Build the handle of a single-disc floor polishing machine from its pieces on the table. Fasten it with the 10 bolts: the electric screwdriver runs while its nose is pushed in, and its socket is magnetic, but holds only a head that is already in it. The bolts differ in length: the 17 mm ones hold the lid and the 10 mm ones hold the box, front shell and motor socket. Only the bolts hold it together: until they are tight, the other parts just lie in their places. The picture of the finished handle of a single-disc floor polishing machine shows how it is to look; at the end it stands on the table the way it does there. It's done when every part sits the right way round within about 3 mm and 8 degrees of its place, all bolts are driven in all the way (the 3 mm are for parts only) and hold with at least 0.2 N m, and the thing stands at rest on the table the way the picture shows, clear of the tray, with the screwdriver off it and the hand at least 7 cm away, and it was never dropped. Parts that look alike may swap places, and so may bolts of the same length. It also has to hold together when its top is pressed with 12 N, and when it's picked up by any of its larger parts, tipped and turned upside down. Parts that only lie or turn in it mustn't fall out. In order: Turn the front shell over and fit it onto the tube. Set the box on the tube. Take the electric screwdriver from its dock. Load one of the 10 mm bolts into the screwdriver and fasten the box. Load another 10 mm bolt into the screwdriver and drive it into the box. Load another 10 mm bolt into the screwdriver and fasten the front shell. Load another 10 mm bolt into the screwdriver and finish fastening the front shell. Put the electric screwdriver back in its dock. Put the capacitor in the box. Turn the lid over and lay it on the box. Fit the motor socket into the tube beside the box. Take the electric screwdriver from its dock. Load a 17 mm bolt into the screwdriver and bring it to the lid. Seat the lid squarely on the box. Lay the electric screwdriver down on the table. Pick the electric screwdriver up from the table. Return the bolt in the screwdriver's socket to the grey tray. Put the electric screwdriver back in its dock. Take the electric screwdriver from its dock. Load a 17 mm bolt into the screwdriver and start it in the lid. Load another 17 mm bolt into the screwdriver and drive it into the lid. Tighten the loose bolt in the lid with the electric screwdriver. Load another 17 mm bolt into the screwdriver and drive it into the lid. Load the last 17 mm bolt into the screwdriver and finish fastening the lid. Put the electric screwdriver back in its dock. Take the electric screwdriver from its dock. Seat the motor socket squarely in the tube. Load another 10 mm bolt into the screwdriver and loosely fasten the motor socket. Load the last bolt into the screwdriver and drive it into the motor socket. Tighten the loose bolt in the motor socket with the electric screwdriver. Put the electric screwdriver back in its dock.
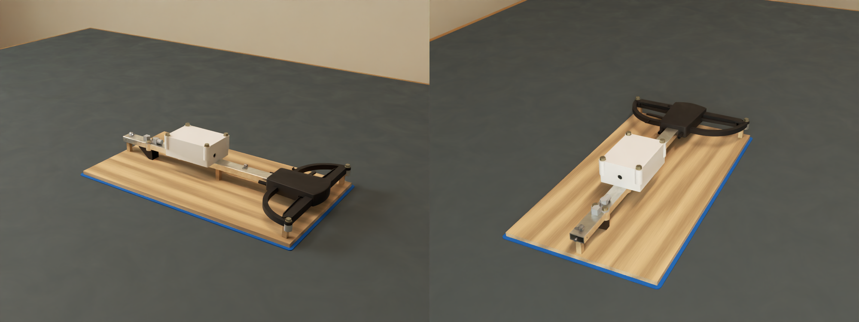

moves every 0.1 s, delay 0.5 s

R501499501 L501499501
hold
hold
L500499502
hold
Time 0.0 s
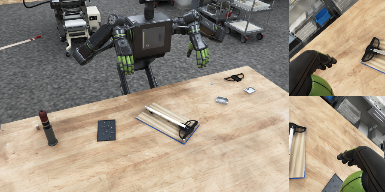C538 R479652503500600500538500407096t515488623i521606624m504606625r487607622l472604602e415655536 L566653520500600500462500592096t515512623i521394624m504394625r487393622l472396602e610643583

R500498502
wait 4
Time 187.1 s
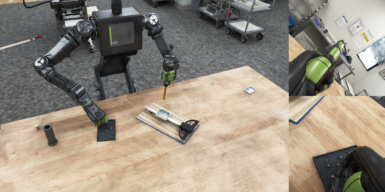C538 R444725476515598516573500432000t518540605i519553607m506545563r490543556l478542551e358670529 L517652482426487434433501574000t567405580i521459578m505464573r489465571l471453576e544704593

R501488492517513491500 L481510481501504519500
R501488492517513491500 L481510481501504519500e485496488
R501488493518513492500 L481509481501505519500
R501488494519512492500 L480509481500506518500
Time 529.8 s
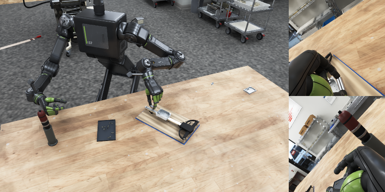C538 R396694475600500502502500400016t515525625i515569625m507543574r490540566l479539560e347701574 L517704487507598480440520577014t515473624i515433626m506456566r490458559l478459554e551679570

L500505501
hold
hold
L499499501
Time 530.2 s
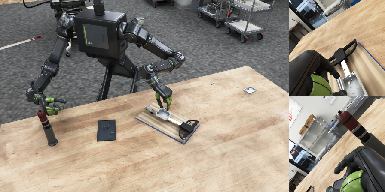C538 R396694475600500502502500400016t515525625i515569625m507543574r490540566l479539560e347701574 L529709488517597485423523559014t515473624i515433626m506456566r490458559l478459554e550680569

hold
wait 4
Lt501495499
hold
hold
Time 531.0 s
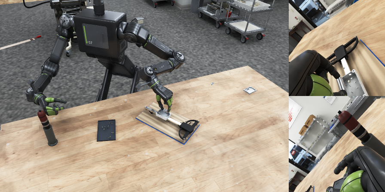C538 R396694475600500502502500400016t515525625i515569625m507543574r490540566l479539560e347701574 L529711488518597486423523559014t515473624i515433626m506456566r490458559l478459554e550680569

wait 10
L500502501
L501505502
L500507502500499500500
L500506502
L499504501
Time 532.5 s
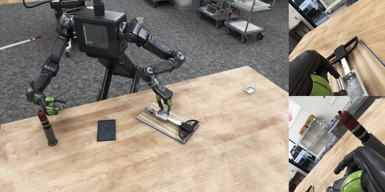C538 R396694475600500502502500400016t515525625i515569625m507543574r490540566l479539560e347701574 L529711488518597486423523559014t515473624i515433625m506456566r490458559l478459554e550680569

L499503502
L498501502
hold
L498499502
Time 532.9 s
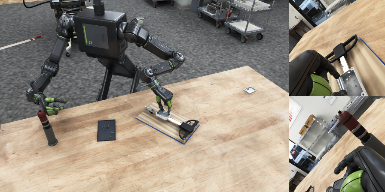C538 R396694475600500502502500400016t515525625i515569625m507543574r490540566l479539560e347701574 L530714488518597486422523559014t515473624i515433625m506456566r490458559l478459554e549681570

hold
hold
L500498501
hold
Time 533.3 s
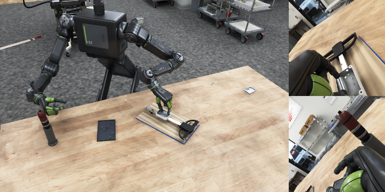C538 R396694475600500502502500400016t515525625i515569625m507543574r490540566l479539560e347701574 L529715489518597486422523559014t515473624i515433625m506456566r490458559l478459554e549681570

L500499501501500500500
L499499501502500502500
L500500501504500505500
L501500500505500507500
